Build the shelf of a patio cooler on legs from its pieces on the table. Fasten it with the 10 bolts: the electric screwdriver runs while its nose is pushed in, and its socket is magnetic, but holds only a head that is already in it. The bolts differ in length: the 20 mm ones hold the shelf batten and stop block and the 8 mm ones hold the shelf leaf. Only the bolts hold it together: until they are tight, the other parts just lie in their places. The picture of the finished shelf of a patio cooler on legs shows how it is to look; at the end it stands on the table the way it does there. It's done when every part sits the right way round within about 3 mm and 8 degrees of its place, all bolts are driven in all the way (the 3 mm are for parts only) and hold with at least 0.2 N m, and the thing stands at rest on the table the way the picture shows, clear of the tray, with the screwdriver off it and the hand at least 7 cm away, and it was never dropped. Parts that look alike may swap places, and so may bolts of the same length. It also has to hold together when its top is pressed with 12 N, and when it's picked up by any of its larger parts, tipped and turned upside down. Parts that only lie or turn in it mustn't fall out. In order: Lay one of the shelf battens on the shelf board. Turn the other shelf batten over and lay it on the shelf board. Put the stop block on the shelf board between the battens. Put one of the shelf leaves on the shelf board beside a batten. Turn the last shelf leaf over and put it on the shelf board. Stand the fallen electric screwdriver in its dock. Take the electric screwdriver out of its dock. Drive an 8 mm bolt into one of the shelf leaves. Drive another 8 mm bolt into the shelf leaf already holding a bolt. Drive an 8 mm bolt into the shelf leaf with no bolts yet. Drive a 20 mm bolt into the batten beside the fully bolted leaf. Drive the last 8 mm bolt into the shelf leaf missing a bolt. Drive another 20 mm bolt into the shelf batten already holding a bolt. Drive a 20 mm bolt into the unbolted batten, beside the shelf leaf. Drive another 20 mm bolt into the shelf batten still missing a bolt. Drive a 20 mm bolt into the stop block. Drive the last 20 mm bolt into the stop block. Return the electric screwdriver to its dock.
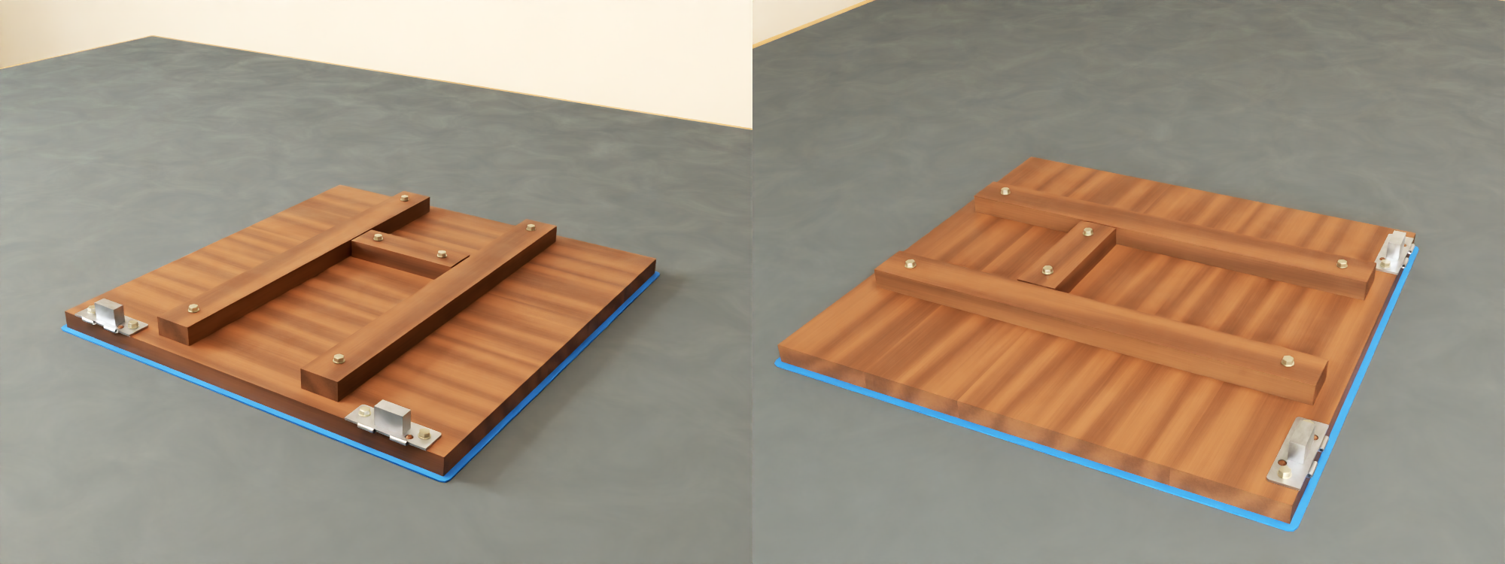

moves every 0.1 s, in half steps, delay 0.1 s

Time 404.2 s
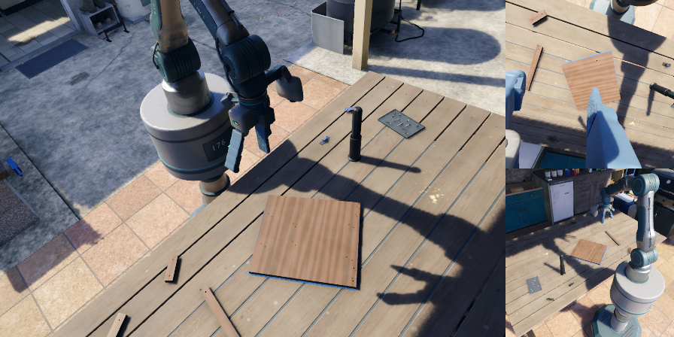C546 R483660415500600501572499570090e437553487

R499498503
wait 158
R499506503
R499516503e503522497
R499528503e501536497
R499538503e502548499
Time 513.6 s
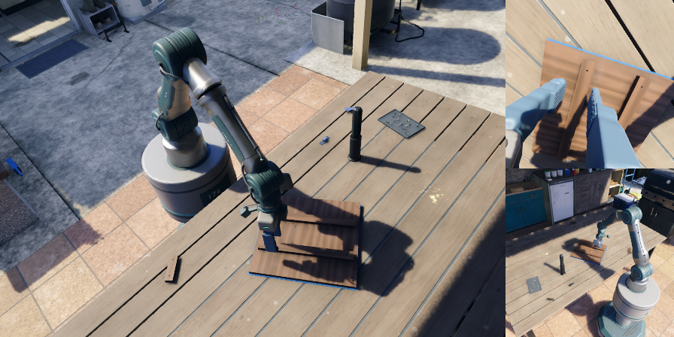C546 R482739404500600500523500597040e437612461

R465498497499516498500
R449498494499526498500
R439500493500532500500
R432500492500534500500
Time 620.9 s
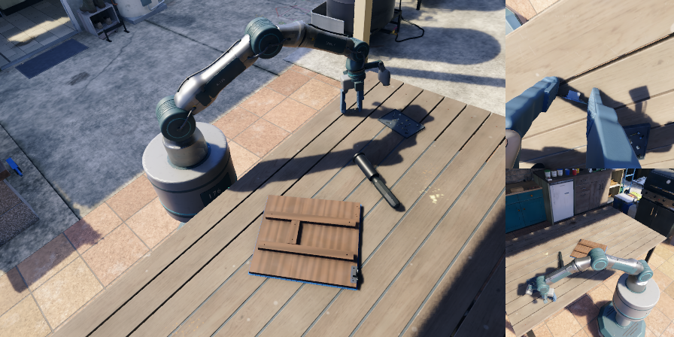C546 R573752555506599486600495507050e486649536

R497498499500500500490
hold
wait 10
R498488501502500499500
R498470501504500499500
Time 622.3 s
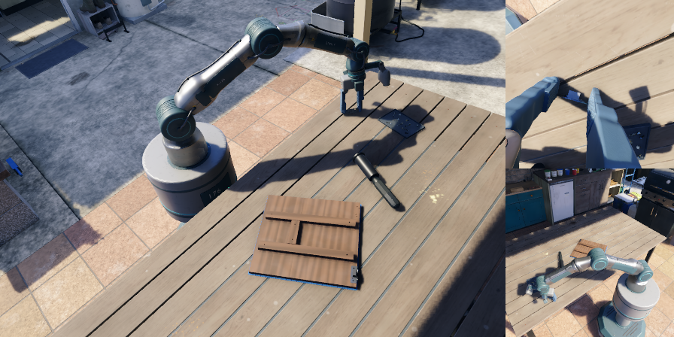C546 R573752555506599486600495507050e486649536

R498462501508500499500
R496472501517500501500
R497490503526500502500
R497496503533500504500
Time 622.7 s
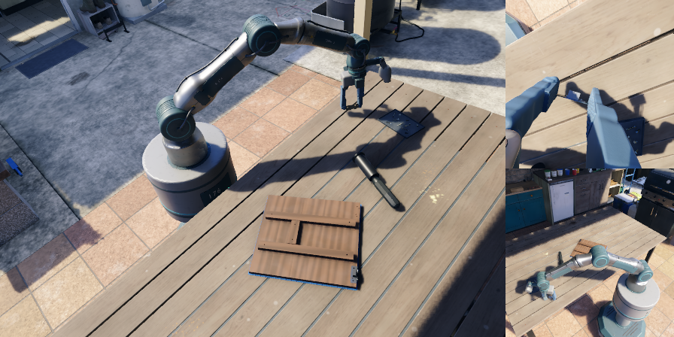C546 R573747556506600495600495506050e485645534

R497496503537500502500
R497494503539500502500
R497494503539500502500
R497492503537498502500
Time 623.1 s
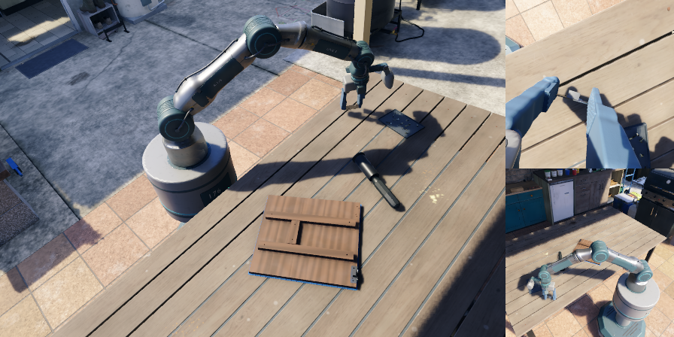C546 R573746557504598520600495505050e485642526

R497492503537498502500
R497492503539500504500
R497494503539500504500
R497494503537498502500
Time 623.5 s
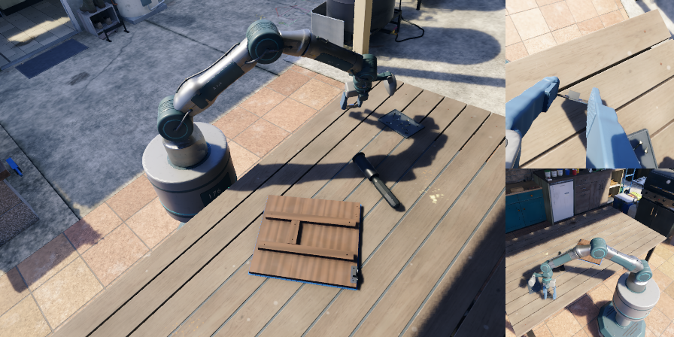C546 R573745557502589546600496504050e487642519

R497492503537498502500
R496492501537500502500
R498490501539500502500
R496492501539498502500
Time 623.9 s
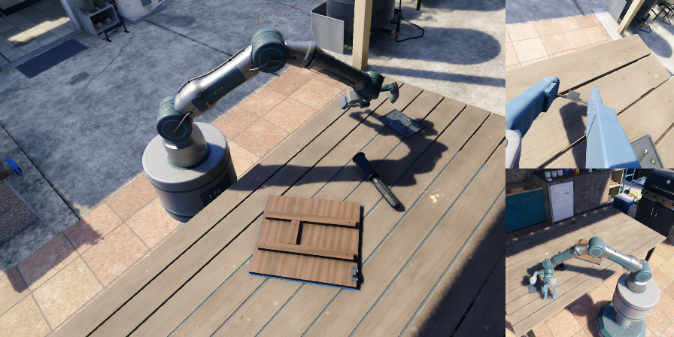C546 R573744558500574567600496504050e490646512

R497490503537498504500
R497490503537500504500
R498490501537500502500
R497490499534500501500
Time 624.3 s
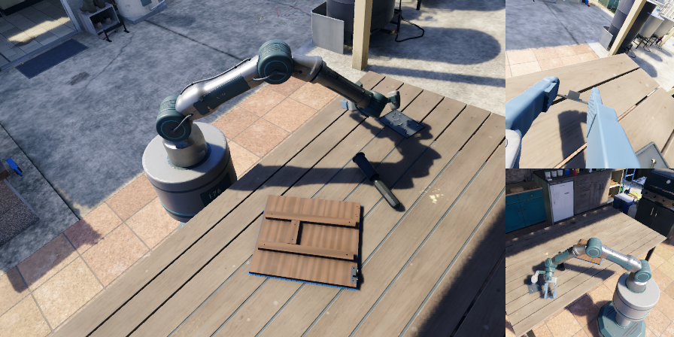C546 R573743558498554584600498503050e494653506

R496498499528498503500
R494514496520498502500
R496526495511500501500
R495526497
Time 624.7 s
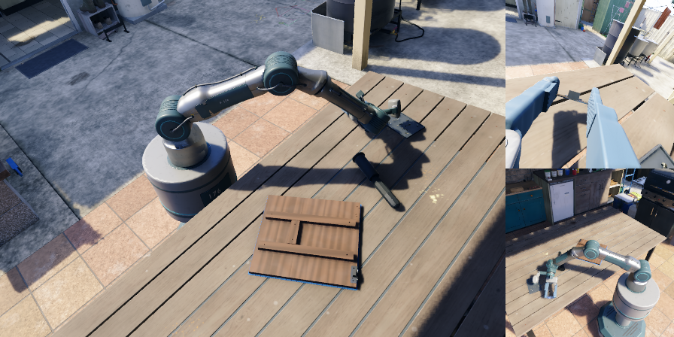C546 R572744557497538592600498504050e497662502

R496520499
hold
hold
R498496501
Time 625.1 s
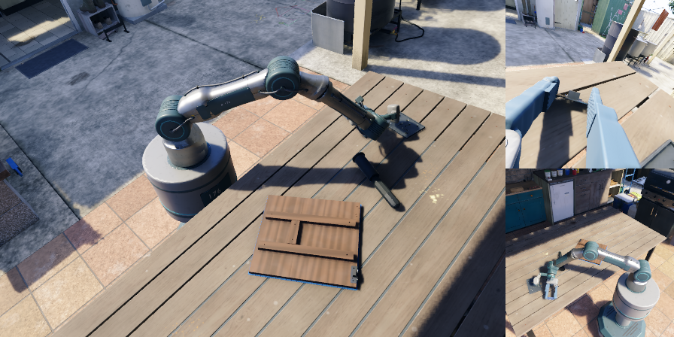C546 R572748557497538593600498504050e498666502

hold
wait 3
R498500501
R498502501
R496504501
